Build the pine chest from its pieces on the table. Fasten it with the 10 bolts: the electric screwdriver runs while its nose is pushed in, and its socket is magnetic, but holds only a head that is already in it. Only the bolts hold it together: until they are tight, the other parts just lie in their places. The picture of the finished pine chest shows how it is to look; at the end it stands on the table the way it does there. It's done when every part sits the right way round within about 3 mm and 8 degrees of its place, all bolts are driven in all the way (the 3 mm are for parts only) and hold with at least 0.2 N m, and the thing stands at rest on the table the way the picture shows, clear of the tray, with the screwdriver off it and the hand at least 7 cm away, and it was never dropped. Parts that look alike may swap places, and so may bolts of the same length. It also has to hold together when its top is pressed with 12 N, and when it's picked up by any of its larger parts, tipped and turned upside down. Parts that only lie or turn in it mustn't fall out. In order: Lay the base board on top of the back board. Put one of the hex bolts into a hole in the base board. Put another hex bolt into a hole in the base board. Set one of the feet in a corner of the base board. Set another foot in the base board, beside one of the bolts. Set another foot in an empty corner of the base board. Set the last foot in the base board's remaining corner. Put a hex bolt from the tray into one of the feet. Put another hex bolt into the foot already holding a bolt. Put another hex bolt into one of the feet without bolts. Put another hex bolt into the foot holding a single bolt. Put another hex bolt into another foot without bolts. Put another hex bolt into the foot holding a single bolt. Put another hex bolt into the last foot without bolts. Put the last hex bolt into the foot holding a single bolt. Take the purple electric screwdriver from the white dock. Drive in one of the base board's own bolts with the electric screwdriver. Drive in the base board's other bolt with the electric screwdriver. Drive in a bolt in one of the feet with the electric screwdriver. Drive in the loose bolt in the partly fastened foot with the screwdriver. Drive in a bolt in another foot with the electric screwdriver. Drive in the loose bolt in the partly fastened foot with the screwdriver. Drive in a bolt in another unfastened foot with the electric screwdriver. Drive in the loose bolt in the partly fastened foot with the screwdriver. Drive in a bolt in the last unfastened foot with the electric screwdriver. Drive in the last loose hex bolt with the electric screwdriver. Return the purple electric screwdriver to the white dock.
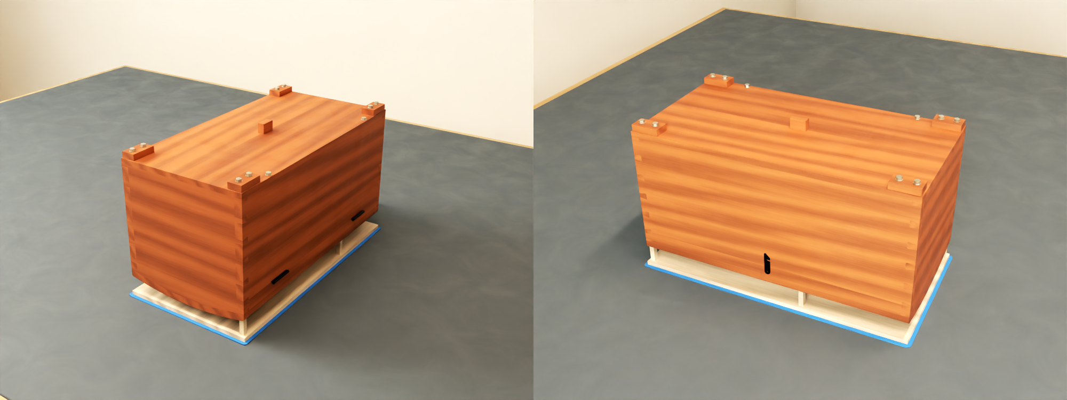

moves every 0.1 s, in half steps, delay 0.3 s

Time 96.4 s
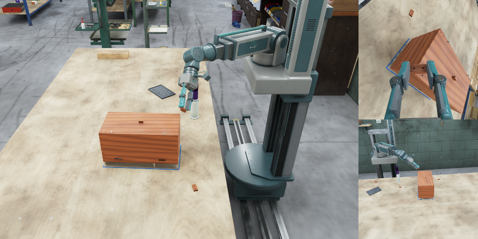C533 R505676542480566428439434456030e535638598

R475496499470536431500
R475498499470534431500
R477502500474530437500
R480510502478526444500
R485518500484518457500
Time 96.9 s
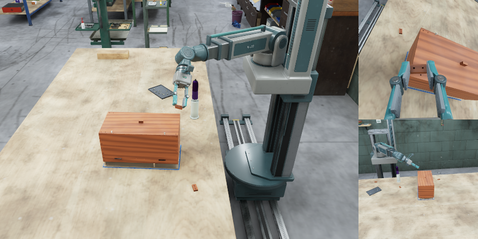C533 R500672542488557419408463488030e526640602

R492526500490512472500
R496530499
R498524501498504492500
R500516500
hold
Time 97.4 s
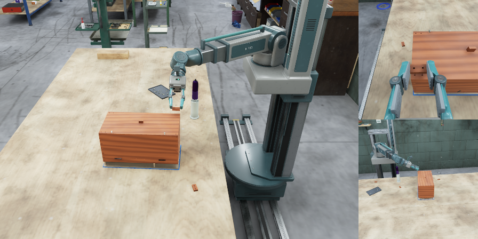C533 R497675542493549413400493505030e521646605

R500504500
hold
hold
hold
hold
hold
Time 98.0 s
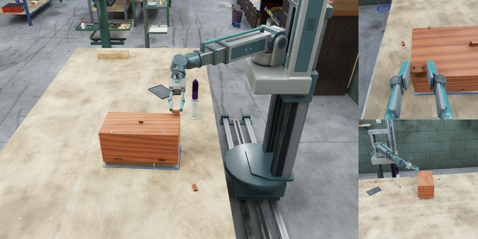C533 R497677542493549413400496506030e520649605

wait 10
R502500499501500502500
R502500501502500506500
hold
hold
hold
hold
hold
hold
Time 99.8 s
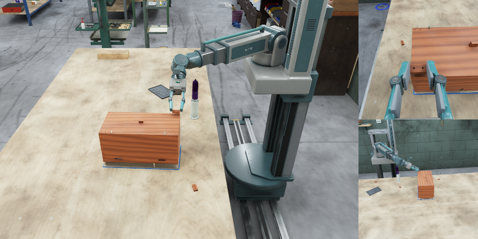C533 R497677542491549413400493506030e521649605

hold
hold
R498500501
R498500501502500499500
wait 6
R500502500
R500506500
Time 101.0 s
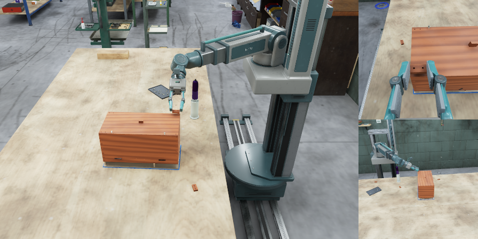C533 R497677542491550414400493506030e521649605

R500510500
R500514500
R500516500
R500516500
hold
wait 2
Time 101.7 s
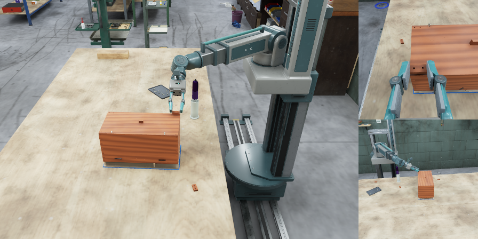C533 R497679542491550414400493506030e521650605

hold
hold
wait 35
R500502500500500500514
R500502500500500500508
hold
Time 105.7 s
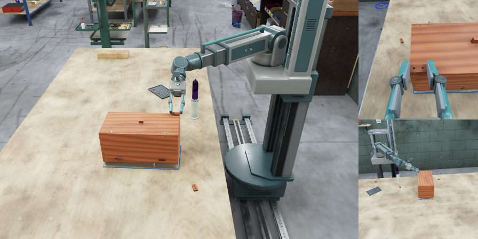C533 R497681542491550414400493506030e521652605

hold
hold
hold
hold
R500496500
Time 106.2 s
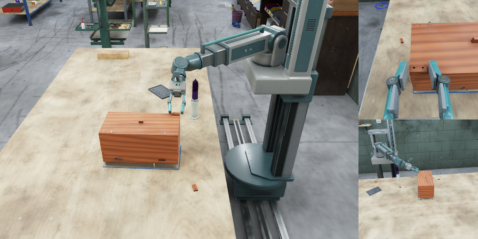C533 R497681542491550414400493506038e521652605

R499494498
R501486496502498501500
R502476491502498501503
R505468474509492502503
R511466451515488502497
R518466422528480503500
R525470397537476504500
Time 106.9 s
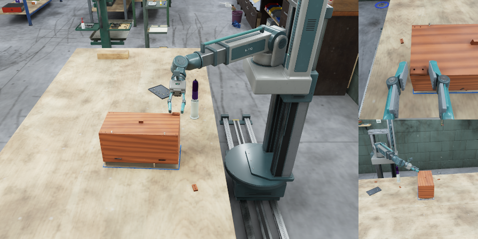C533 R497680542492550414400493506038e521650604

R531472379545474506500
R536478369548474507500
R537496367552478508500
R535518372552482506500
R533546381554486506500
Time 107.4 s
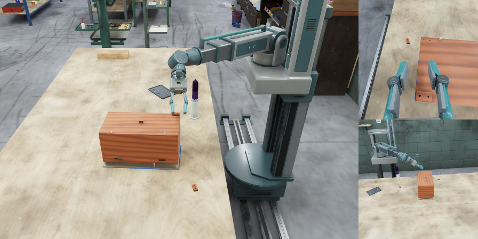C533 R501673527500565424401491492036e518638586

R529574388553490504500
R529590394553492504500
R530598398553494504500
R530602400554496506500
R530608400554498508500
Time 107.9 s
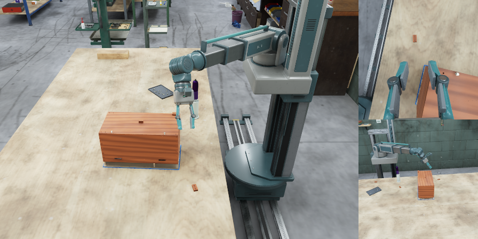C533 R507678503506587451403493477036e518631550

R527606405551498511500
R523596412545500512500
R518572433536500511500
R514548454525500508500
R509526474514500504500
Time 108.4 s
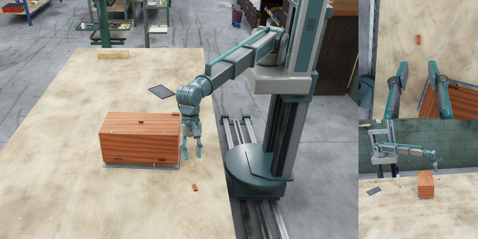C533 R512698484503599484404499473036e522642514

R503514487507500504500
hold
hold
hold
hold
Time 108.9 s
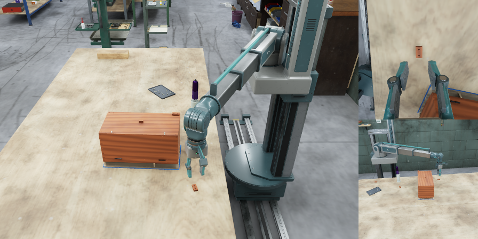C533 R515708475498600501404499473036e526650496

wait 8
R500500500500500500492
R500504500
R500512500
R500528500500502500500
R498542501
R500556500500504500500
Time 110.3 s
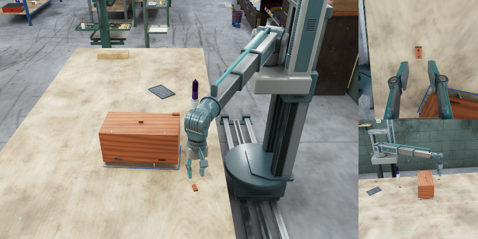C533 R515708474498600502404498473029e526650496

R502562499
R502560499
R502554499500502500500
R502542499
R502532499
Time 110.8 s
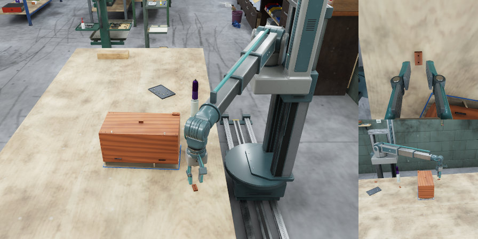C533 R515716474498600502403498474028e526657496

R500520500
R498512501
hold
R498504501
R498502501
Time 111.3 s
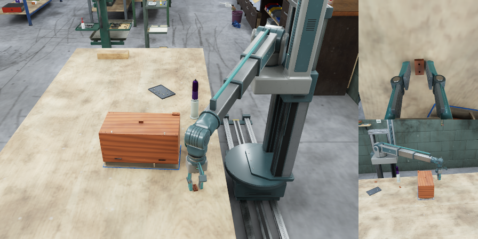C533 R515724474498600502403498475028e526664495

R498502501500500500472
hold
hold
hold
hold
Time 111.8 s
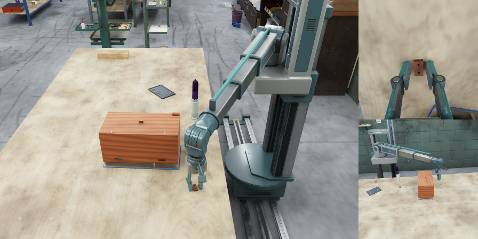C533 R515725474498600502403498475026e526665495

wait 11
R500496500
R500490500
R500478500
R497464503500496500500
R493444510498488501500
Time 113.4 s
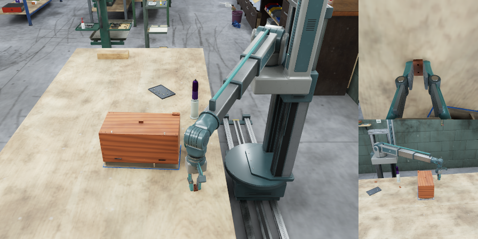C533 R515725474498600502403498475016e526665496

R485424521498476501500
R476402532498462501500
R468386540496450501500
R462378550496442501500
R460374557497438503500
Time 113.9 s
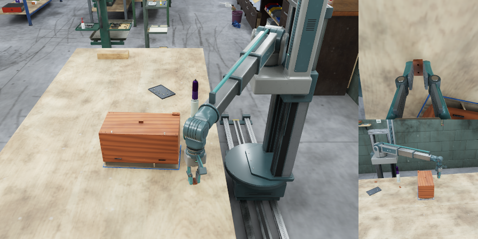C533 R513716476497600501405498468016e525658497

R462376563497436505500
R462380565497436505500
R460384565497434505500
R460392563497434505500
R461414561501430504500
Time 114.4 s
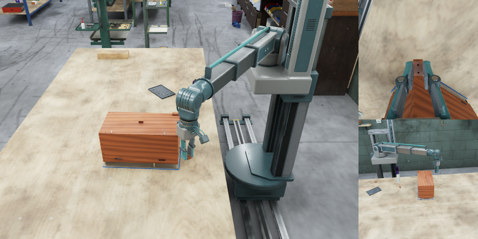C533 R506692487495600497425495435016e520638507

R464440558504428501500
R467466551506426498500
R469486544509428495500
R475502536507438496500
R481514528507452496500
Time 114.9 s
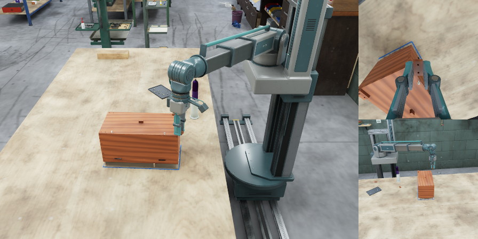C533 R499675499494600495461493408016e515621519

R487524520505468496500
R493530512
R497526505502490499500
R498518501
hold
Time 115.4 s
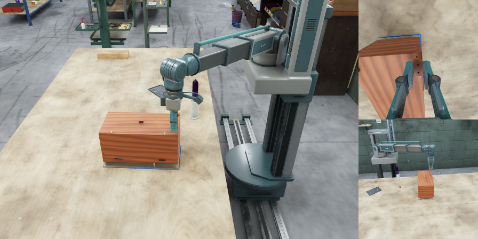C533 R494676506498600498495498400016e509621523

hold
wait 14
R500504500
R500510500
R500516500
R500518500
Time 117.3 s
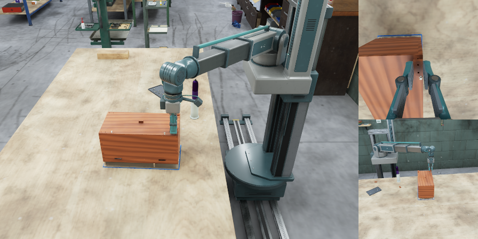C533 R494679506498600499498499400016e508624523

R500518500
hold
hold
hold
hold
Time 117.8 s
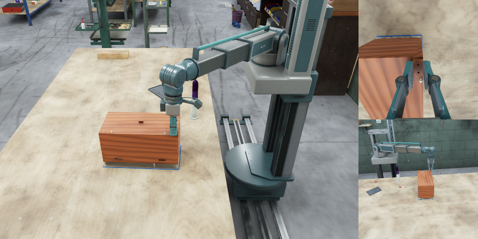C533 R494681506498600499498499400016e508626523

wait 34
R500502500500500500515
R500502500500500500507
hold
hold
hold
R499500498
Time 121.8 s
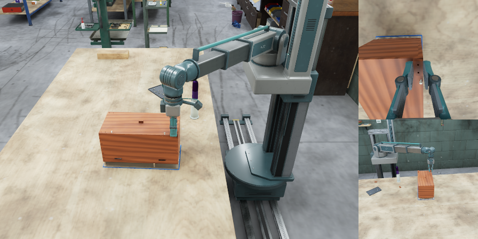C533 R494682506498600499498499400021e509627523

R499496498
R499488498
R502478499
R502468501
R502460501
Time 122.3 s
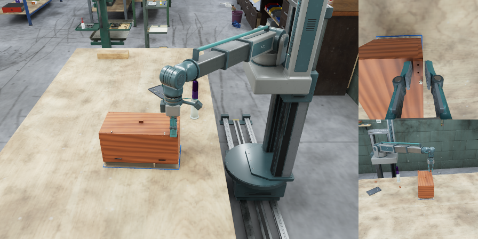C533 R494682506498600499498499400023e508627523

R500462500
R500468500
R498480501
R499488502
hold
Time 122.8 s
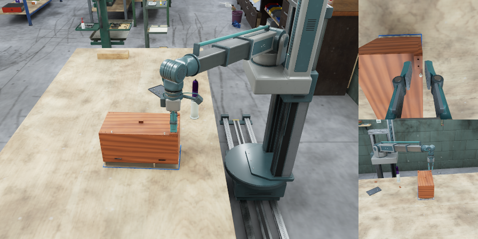C533 R494676506498600499498499400023e509622523

R498496501
hold
hold
R500500500
hold
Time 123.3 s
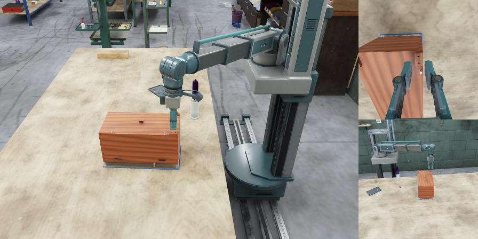C533 R494674506498600499498499400023e509619523

hold
B500504500
B500515500
B500530500
B500545500
B500555500
B500559500
B500557500
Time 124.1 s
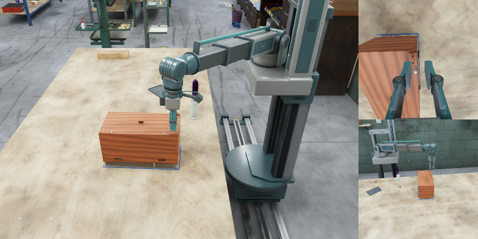C533 R494673501498600498498498400023e508619518

B500550500
B500538500
B500522500
hold
hold
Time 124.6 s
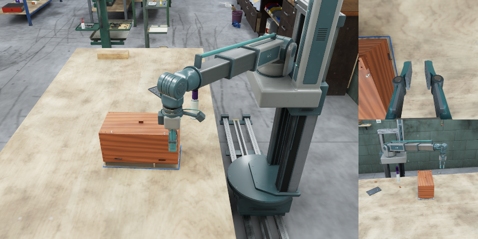C533 R494674471498600499498499400023e508619489

hold
hold
hold
hold
hold
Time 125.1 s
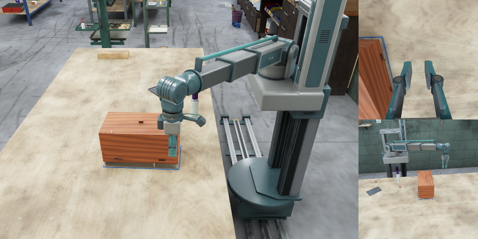C533 R493673466498600499498499400023e508619483

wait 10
R501500502
R500500508
R502500522499502498513
R504500551498504499500
R506502579497508497500
R507502612495512495500
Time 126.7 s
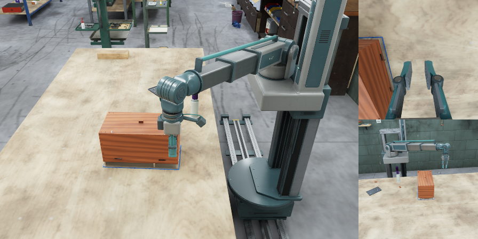C533 R494674466498600499498499400023e508619484

R507502635495514495500
R509500645495516495500
R511498649494516493500
R511498649494518493500
R508498647494518493500
